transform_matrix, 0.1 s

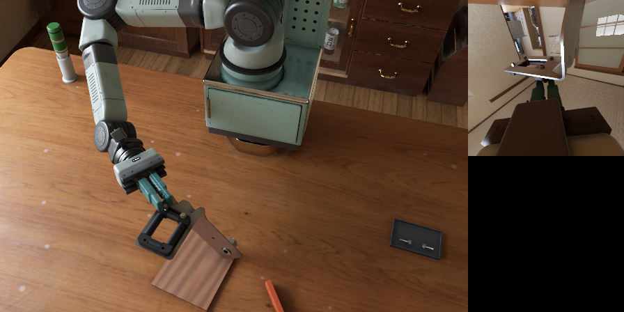R 431 -105 213, 65 76 7, -76 65 -2, 11. Camera 923 170 1002, -62 -16 -77, -26 96 1
matrix: 0.058 -0.761 0.646 0.431 0.043 0.649 0.760 -0.105 -0.997 -0.016 0.071 0.213; gripper: 0.011

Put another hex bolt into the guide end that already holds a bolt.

matrix: 0.067 -0.761 0.646 0.431 0.045 0.649 0.760 -0.105 -0.997 -0.021 0.078 0.213; gripper: 0.026
